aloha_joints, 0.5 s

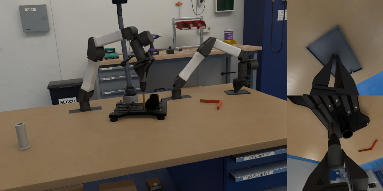R joints 51 24 54 79 90 0, 316 19 974, 25 30 -92, -78 62 -1, 37. L joints -77 40 75 65 90 -45, 123 702 775, 0 0 -100, -53 85 0, 11. Camera 1686 -300 1251, -94 22 -26, 24 97 -6
[-1.340, 0.692, 1.314, 1.132, 1.570, -0.780, 0.15, 0.896, 0.417, 0.946, 1.378, 1.576, -0.003, 0.50]

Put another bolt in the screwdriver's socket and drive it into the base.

[-1.339, 0.694, 1.311, 1.134, 1.568, -0.778, 0.00, 0.896, 0.395, 0.988, 1.352, 1.576, -0.003, 0.36]
